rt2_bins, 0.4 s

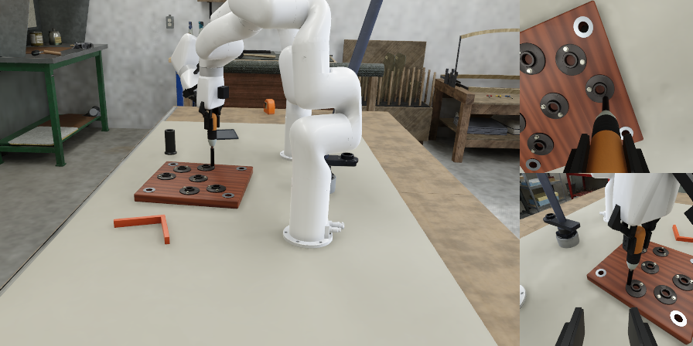R 399 -288 215, -48 74 -47, 85 53 -2, 42. L 354 -100 189, 0 -2 -100, -45 -89 1, 31. Camera 164 1414 565, 2 -94 -34, -100 -3 2

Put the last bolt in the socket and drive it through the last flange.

0 128 128 128 128 128 128 136 128 128 127 128 128 128 199
